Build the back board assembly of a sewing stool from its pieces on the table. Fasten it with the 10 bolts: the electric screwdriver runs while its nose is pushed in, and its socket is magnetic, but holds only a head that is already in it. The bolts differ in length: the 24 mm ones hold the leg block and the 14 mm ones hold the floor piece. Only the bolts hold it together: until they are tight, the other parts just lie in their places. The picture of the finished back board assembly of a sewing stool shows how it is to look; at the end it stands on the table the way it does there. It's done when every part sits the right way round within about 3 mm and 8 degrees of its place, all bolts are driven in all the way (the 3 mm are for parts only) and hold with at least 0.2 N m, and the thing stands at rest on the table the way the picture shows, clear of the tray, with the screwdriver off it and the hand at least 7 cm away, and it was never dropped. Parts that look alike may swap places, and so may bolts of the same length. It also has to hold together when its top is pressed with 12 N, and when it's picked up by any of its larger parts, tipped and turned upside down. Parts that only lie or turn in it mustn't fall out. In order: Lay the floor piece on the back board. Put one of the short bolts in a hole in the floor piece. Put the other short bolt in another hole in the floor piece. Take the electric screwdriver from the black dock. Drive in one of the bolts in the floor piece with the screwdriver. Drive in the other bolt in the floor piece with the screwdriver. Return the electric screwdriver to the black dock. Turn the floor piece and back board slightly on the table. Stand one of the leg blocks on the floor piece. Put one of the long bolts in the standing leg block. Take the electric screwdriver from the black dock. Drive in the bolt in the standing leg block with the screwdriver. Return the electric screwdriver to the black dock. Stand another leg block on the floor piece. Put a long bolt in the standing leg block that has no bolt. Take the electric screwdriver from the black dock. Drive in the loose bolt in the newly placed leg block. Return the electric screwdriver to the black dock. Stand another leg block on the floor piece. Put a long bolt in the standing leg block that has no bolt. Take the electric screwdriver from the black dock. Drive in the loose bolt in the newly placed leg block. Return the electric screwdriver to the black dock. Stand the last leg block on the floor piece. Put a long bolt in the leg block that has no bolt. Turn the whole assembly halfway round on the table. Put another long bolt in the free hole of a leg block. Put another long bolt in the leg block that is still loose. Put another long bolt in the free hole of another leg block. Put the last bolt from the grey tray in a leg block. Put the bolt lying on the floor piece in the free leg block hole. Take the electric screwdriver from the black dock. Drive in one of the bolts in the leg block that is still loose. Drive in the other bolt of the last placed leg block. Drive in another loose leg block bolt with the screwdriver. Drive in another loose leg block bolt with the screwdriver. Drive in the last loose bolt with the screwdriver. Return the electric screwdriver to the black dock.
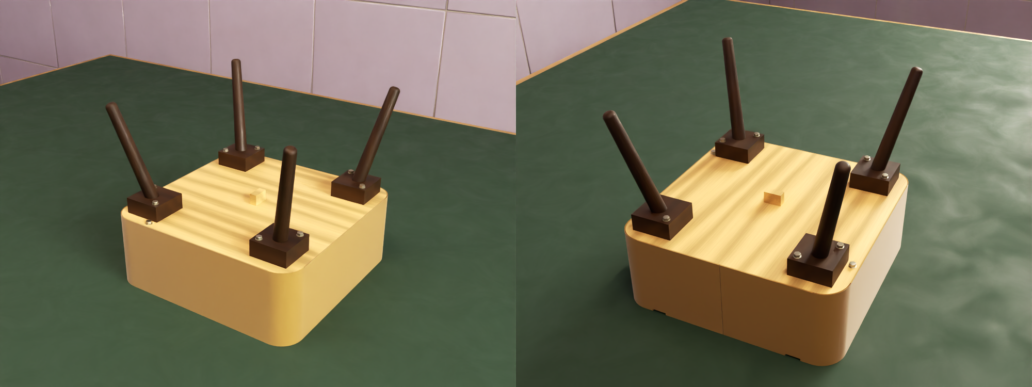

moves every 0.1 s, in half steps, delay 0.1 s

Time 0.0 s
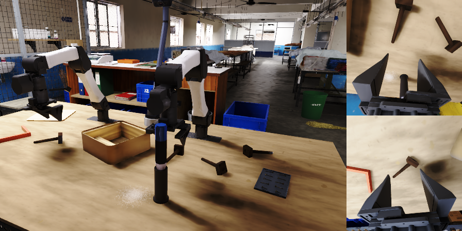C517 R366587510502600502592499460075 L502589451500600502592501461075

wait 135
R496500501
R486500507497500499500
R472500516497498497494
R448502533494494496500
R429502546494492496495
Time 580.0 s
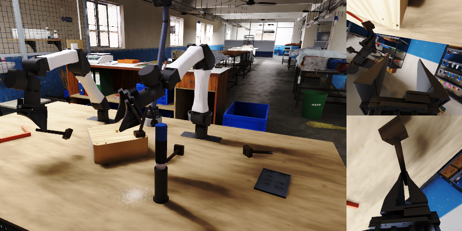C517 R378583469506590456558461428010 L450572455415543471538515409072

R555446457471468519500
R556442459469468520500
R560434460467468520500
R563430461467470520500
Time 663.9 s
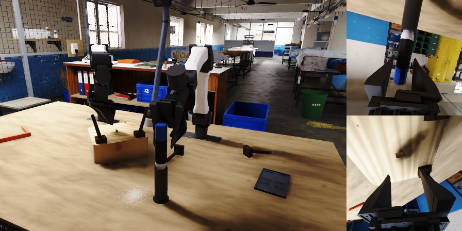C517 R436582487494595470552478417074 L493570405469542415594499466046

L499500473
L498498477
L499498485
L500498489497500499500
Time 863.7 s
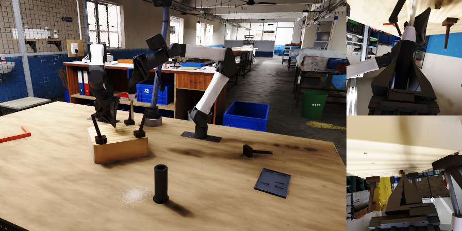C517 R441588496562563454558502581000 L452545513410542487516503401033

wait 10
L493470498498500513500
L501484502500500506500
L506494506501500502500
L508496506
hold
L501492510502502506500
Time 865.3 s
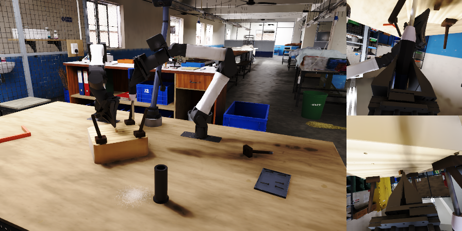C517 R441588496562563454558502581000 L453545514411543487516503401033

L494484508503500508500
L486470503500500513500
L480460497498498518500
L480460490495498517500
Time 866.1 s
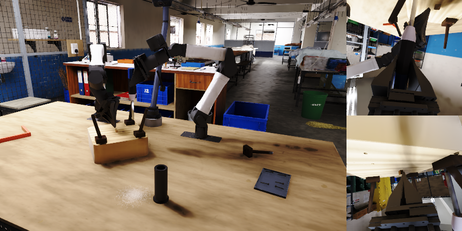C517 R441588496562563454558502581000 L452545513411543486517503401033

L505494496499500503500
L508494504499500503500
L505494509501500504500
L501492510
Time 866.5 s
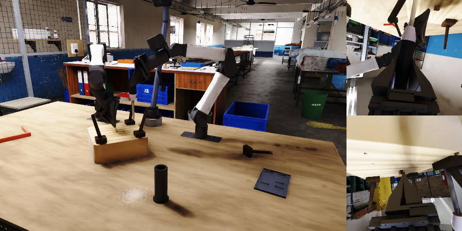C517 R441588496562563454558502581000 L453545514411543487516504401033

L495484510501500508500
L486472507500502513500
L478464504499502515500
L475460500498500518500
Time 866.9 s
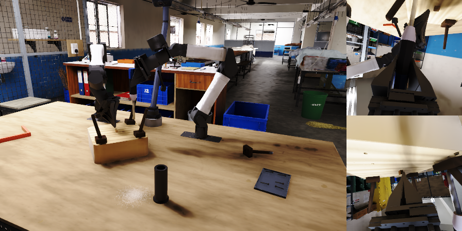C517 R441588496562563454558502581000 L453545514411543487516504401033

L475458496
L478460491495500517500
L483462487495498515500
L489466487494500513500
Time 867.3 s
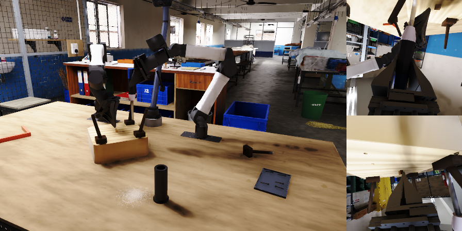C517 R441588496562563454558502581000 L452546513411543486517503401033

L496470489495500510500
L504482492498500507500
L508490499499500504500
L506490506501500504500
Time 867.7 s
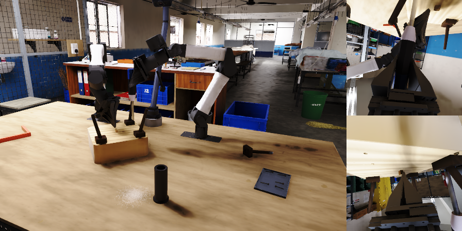C517 R441588496562563454558502581000 L452546513411543487516503401033

L502486512502500506500
L497482510501500508500
L493476509501502510500
L491472503500500511500
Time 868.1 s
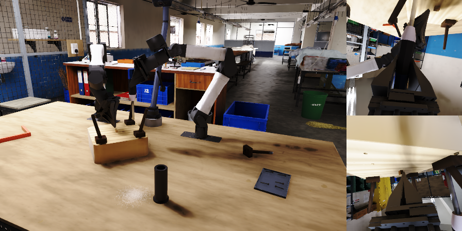C517 R441588496562563454558502581000 L452546514411543487517504401033

L489470498498500511500
hold
hold
hold
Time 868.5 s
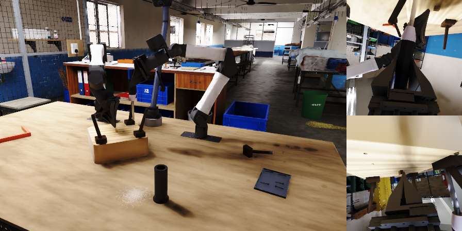C517 R441588496562563454558502581000 L452546514411543486517503402033

hold
hold
hold
hold
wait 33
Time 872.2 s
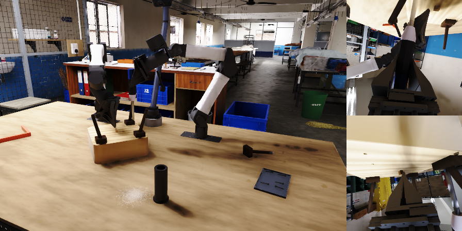C517 R441588496562563454558502581000 L452546514411543486517503402033

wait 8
L489474500
L500502500500500500500
L511534502502500487500
L525562504504500475500
L536588506506500464500
L552612509509500452500
L569632509510500444500
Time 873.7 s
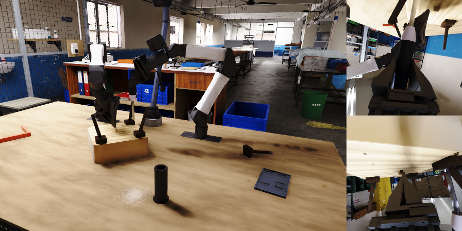C517 R441588496562563454558502581000 L453547514411544486517503401033

L586652514512500432500
L599668516515500423500
L599666516515498423500
L601666515
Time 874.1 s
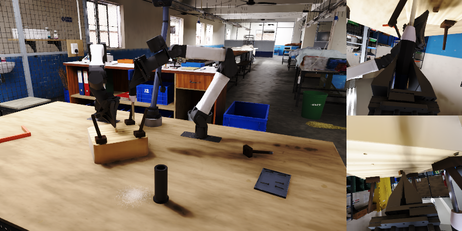C517 R441588496562563454558502581000 L453548513412545486517502401033

L602666517514500421500
hold
hold
hold
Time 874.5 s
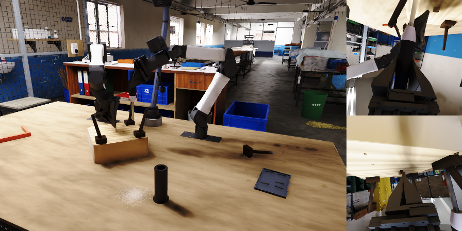C517 R441588496562563454558502581000 L453548514412545486517503401033

L604664518
hold
hold
hold
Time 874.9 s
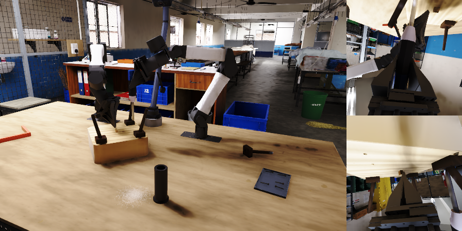C517 R441588496562563454558502581000 L453548514412544486517503401033

hold
L603666516
hold
L604666518
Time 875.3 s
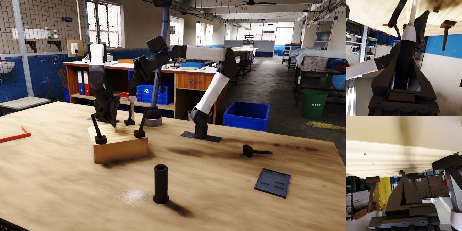C517 R441588496562563454558502581000 L453549513412544486517503401033

hold
hold
hold
hold
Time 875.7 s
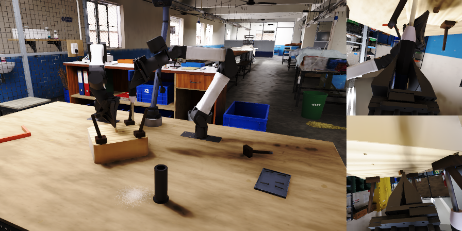C517 R441588496562563454558502581000 L453549514411544486517503402033

hold
hold
hold
hold
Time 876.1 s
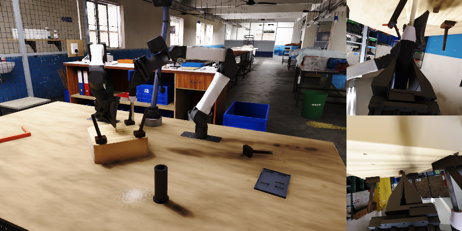C517 R441588496562563454558502581000 L453549514411544486517503401033

hold
hold
hold
L602666517
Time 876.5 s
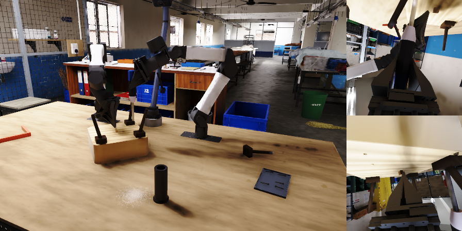C517 R441588496562563454558502581000 L453549514411544486517503401033

hold
L604664518
hold
hold
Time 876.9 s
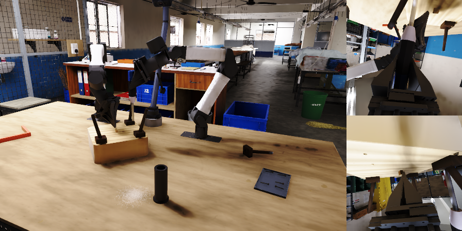C517 R441588496562563454558502581000 L453549514412545486517503401033

hold
hold
hold
hold
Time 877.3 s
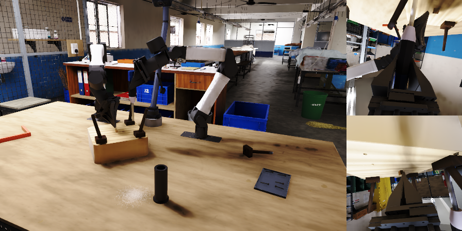C517 R441588496562563454558502581000 L453549514412545486517503401033

hold
hold
L604666518
hold
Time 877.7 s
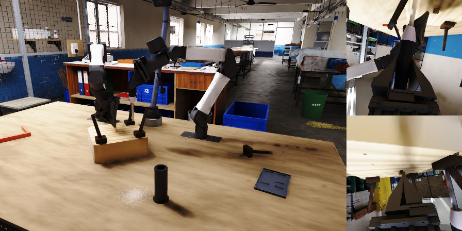C517 R441588496562563454558502581000 L453549514412545486517503401033

hold
hold
hold
hold
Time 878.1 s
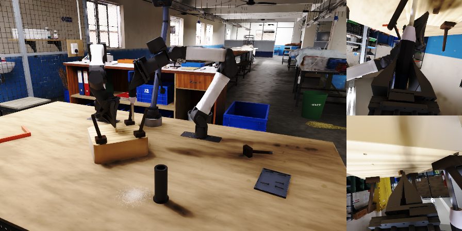C517 R441588496562563454558502581000 L453550514412545486517503401033

hold
hold
L604664518
hold
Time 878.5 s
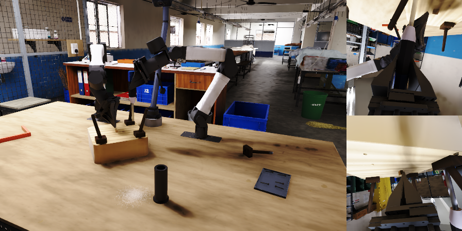C517 R441588496562563454558502581000 L453550513412545486517503402033

hold
hold
hold
L604664518
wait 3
L602662519
L593648516513502428500
L581630512511500437500
L566612513510500444500
L555594510509502452500
L542578506508500461500
L532566508506502468500
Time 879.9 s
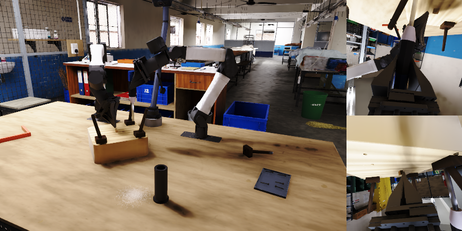C517 R441588496562563454558502581000 L453549513411544486517503402033

L523546505505502477500
L512526504503502484500
L503508503500502494500
L496488501499502503500
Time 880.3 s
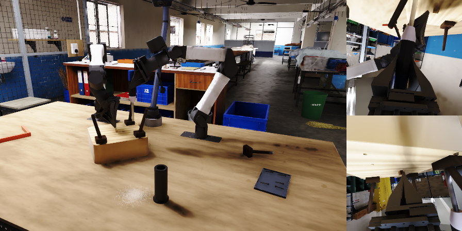C517 R441588496562563454558502581000 L452548513411543486517504402033

L489468498498500511500
L480450498496502518500
L480446497497502520500
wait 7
R500510500
R499514503 L478442499495502523500
R499520504503502501500 L478440499
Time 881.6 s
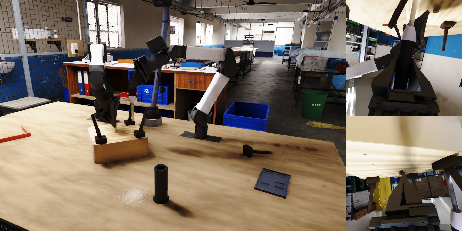C517 R441588496562563454558502581000 L452547513411543486518504402033

R497528510508502504500 L478440499
R493536515510502505500
R490546525518504509500
R485560537523504511500 L478432499494502525500
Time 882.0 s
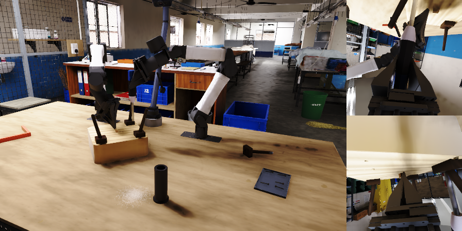C517 R440590496562564454559501581000 L452547513411543486517504402033

R479570548530504513500 L477412500495502534500
R474578554533504516500 L477392500494502542500
R475580555 L474378499493502547500
L473364501493502551500
L469352502491504554500
R475580555535506515500 L468344501491502558500
L466338501
L464340500
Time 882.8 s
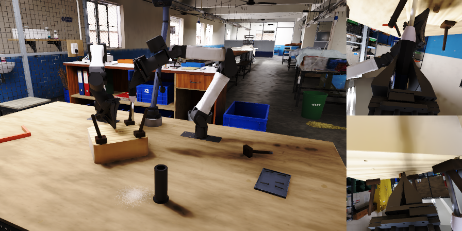C517 R440590496561564454559501581000 L452546513410542486518504402033

L473362501493504547500
hold
L484414503
L485420501
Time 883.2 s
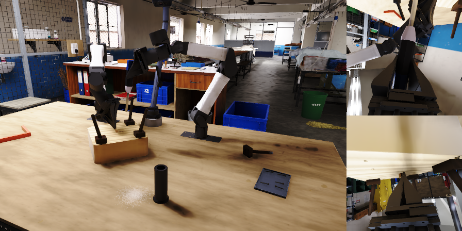C517 R440590496562564454559501581000 L450535513406531486516505401033

hold
hold
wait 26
R476562547528504513500 L488416502497500527500
R477534531520504508500 L489408504497498527500
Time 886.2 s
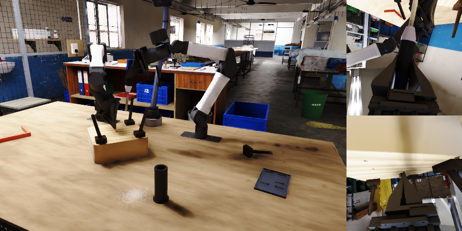C517 R440590496562564454559501581000 L450535513406531486516505401033

R480508522510502505500 L493388505499492526500
R484482514503500501500 L500370511498488524500
R484470510500500500500 L509350514500484523500
R488464508497500499500 L516338516500482523500
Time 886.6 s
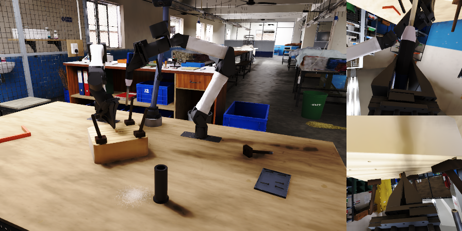C517 R439589497561565454559501581000 L451526515407532482521505402033

R491462503 L526340508502478523500
R496464499 L532352499501476521500
R497474499 L529378475498474520500
L519402447498470518500
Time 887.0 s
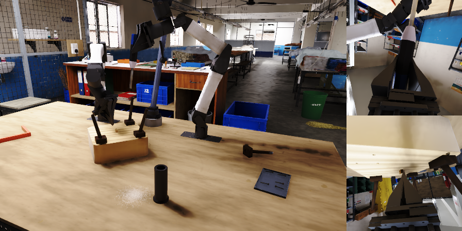C517 R437586498561565454560501580000 L456508516410532470533504406033

L506422421496470518500
R499486498 L495432396497468520500
L498442382495468521500
L508450378494470519500
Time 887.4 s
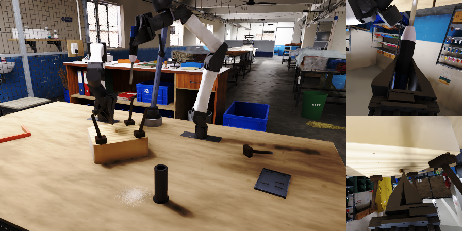C517 R437586498561565454560501580000 L457503501418533454549503413033

L517450381492472520500
L523444386488474519500
L530440386486474520500
L533438384486476520500
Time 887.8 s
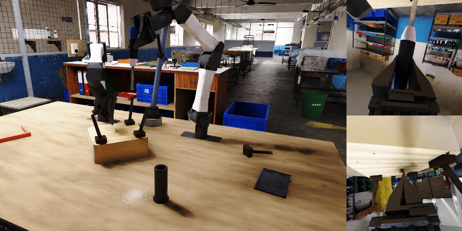C517 R437586498561565454560501580000 L462505480428536440564501423033

L540440384485476518500
L549444385483476517500
L556446389482476515500
L562446393482476515500
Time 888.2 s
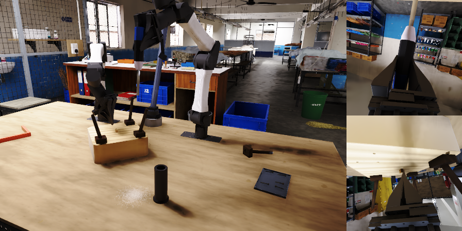C517 R437586498561565454560501580000 L472506457441538429577501436033

L556452395481478513500
L547466399482480510500
L532476398481484511500
L518482394479486512500
